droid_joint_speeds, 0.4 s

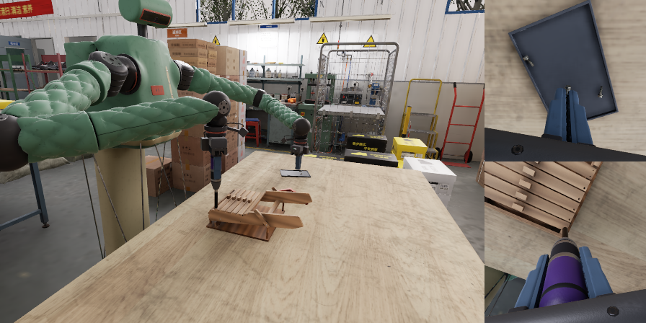R joints 53 66 -58 131 -102 98 22, 568 -315 951, 0 0 -100, 61 -79 0, 34. L joints 66 57 -84 106 73 -80 37, 720 321 803, 0 0 -100, 22 97 0, 2. Torso joints 688. Camera 947 -1071 1248, -34 89 -29, 93 37 3

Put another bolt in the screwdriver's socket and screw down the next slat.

[0.00, 0.00, 0.00, 0.00, 0.00, 0.00, 0.00, 0.78, 0.00, 0.00, 0.00, 0.00, 0.00, 0.00, 0.00, 1.00, 0.000]
